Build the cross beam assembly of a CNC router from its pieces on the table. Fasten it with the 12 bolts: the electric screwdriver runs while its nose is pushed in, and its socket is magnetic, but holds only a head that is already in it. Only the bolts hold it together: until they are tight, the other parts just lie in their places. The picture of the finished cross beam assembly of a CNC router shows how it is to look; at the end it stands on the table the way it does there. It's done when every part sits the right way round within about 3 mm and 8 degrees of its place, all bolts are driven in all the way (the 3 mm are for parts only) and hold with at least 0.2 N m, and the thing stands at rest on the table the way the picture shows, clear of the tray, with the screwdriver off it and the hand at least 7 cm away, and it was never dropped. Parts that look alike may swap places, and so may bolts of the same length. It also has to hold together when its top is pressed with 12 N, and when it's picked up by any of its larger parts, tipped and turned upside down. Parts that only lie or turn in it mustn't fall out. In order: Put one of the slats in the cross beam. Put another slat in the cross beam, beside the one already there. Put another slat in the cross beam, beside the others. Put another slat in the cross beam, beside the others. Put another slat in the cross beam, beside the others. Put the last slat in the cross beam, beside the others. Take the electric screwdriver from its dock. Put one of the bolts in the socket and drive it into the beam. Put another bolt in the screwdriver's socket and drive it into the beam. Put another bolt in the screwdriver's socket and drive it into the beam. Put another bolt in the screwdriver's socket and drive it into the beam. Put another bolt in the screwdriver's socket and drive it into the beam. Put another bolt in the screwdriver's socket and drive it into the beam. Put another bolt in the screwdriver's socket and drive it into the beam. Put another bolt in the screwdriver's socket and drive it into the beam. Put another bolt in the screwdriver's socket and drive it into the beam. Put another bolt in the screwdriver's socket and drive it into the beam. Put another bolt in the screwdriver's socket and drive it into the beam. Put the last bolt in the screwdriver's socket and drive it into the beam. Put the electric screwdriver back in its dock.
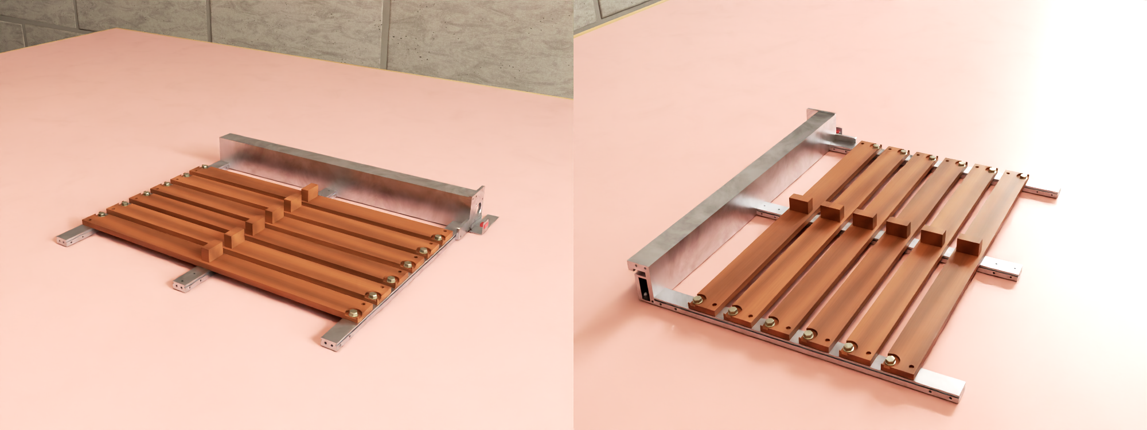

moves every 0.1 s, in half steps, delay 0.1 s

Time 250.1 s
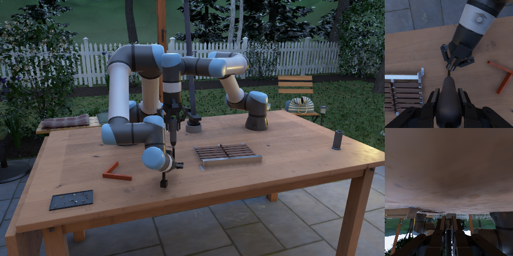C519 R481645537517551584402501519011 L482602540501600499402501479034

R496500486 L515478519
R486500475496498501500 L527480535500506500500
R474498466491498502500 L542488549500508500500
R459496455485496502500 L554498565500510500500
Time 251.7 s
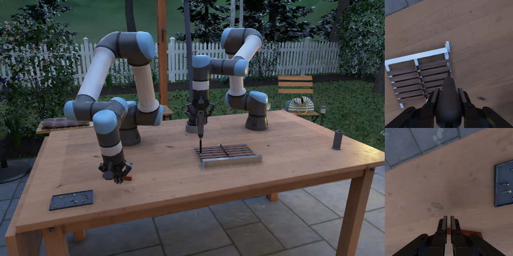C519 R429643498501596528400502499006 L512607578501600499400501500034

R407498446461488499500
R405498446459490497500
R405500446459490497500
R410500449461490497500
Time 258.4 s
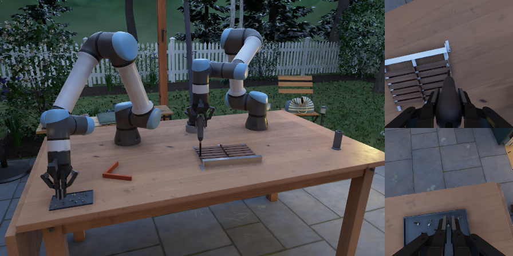C519 R386644473507594466402500481006 L512611578501600499400501500034

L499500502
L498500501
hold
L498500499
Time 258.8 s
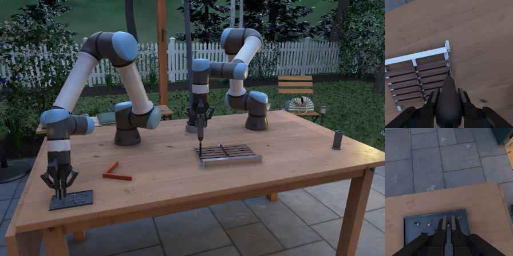C519 R386644473507594466402500481006 L512611578502600499400502500034

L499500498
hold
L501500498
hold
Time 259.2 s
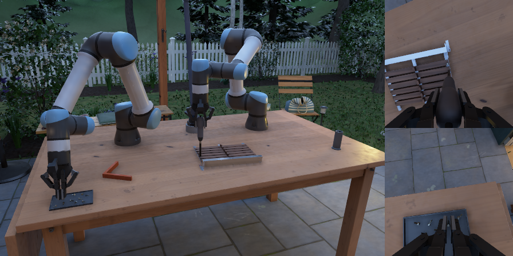C519 R386644473507594466402500481006 L512611578502600500400502500034

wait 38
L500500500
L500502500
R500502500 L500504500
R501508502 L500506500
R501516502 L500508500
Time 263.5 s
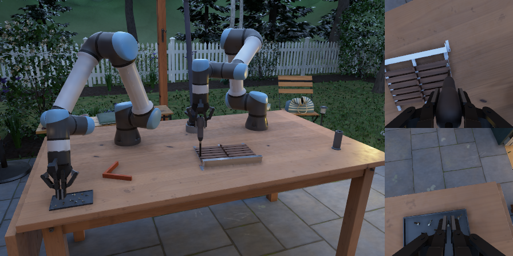C519 R386645473507594466402500481006 L512611578502600500400502500034

R499522502 L499510502
R499524502
R499520502 L500508500
R500514500 L500508500
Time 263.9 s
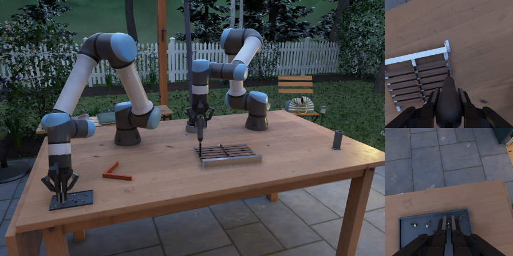C519 R386649474507594466402500481006 L512612578502600499400502500034

R502508501
L500508500
R500502500 L500508500
R500504500
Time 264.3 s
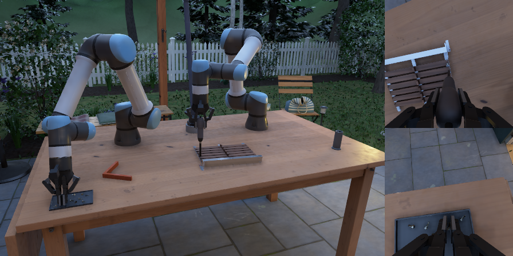C519 R386651474507594466402500481006 L512612578502600499400502500034

L500508500
R500504500500500500495 L500510500
hold
hold
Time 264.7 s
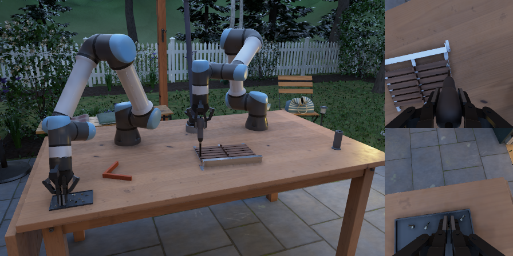C519 R386651474507594466402500481001 L512612578502600499400502500034

hold
hold
hold
hold
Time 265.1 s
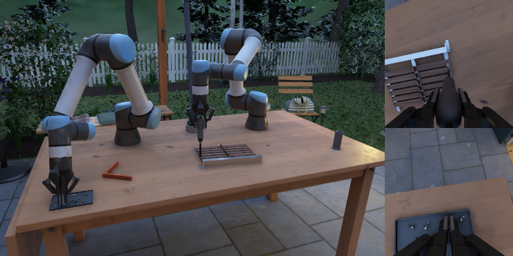C519 R386651474507594466402500481001 L512612578502600499400502500034

L500510500
hold
hold
hold
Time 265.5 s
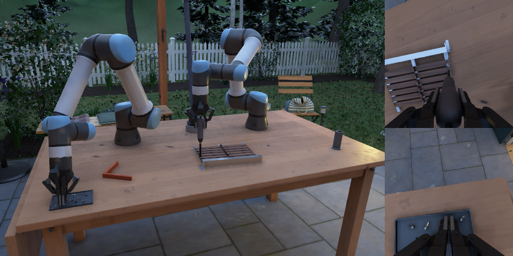C519 R386651474507594466402500481001 L512613578502600499400502500034

R500502500
R500500500 L500510500
R500490500
R498480499
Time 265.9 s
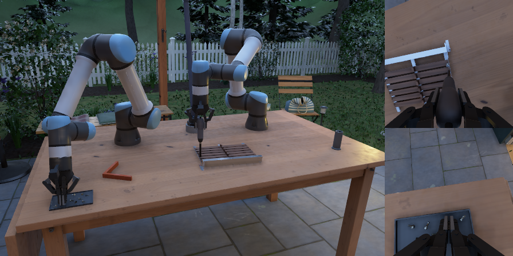C519 R386651474507594466402500481001 L512613578502600499400502500034

R498474499
R499476502
R500484500
R500494500
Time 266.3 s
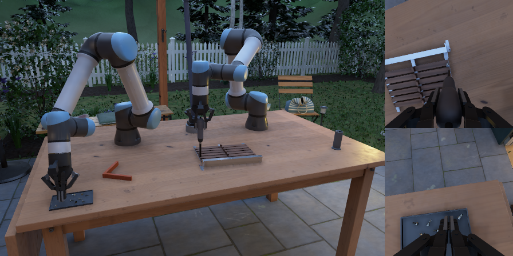C519 R386646474507594466402500481001 L512613578502600499400502500034

R500498500
hold
hold
hold
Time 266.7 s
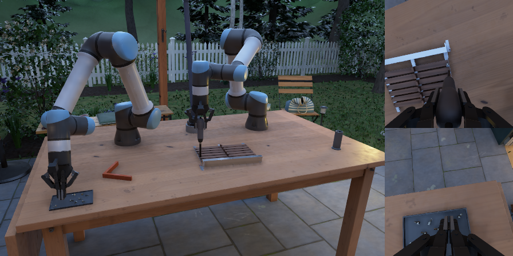C519 R386645474507594466402500481001 L512613578502600499400502500034

hold
hold
hold
hold
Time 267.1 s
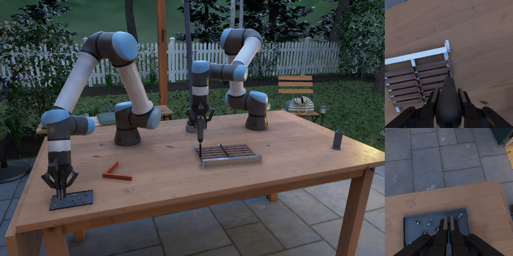C519 R386645474507594466402500481001 L512613578502600499400502499034

hold
hold
hold
hold
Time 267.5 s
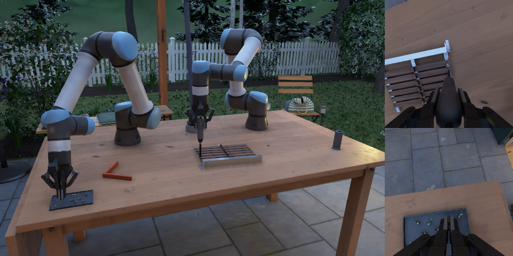C519 R386645474507594466402500481001 L512613578502600499400502500034

hold
L499500502
L499494502
R504496501502500501500 L504496501499500504500
R511492505504502499500 L511498499500500508500
R527488516510504501500 L519500499501500513500
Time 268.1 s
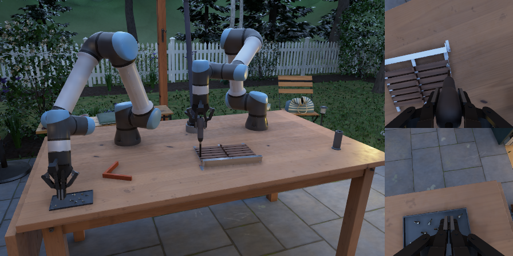C519 R386645474507594466402500481001 L512612578501600499400501500034

R542490527518504503500 L523500498499500516500
R560492536526506505500 L527502499501502519500
R575496544532508505500 L527502499500502521500
R585500551536510504500 L529504502500500523500
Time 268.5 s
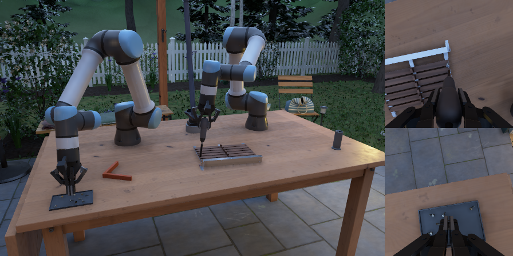C519 R395643479504597478401501485001 L517612578489599499401489500034

R592504558538510505500 L529506502500500523500
R593506560541510503500 L527506501500500521500
R591506559541510501500 L522506502501500517500
R591504559541510501500 L516502501502500513500
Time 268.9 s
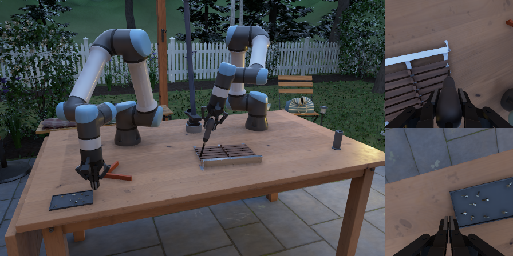C519 R414643491500600504400500493001 L523613578473596499404473500034

R593502560541510501500 L510500501502500509500
R595504561542510499500 L506494500501500504500
R595508561540510497500 L502490501
R595506561540510497500
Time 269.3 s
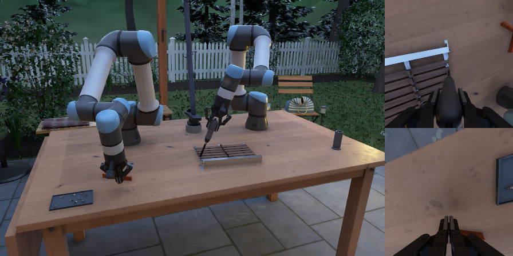C519 R434644504500594533400500500001 L526614579466594499406466500034

R594502562540512497500
R594502562540512497500
R593502562541510495500
R592500564541510495500
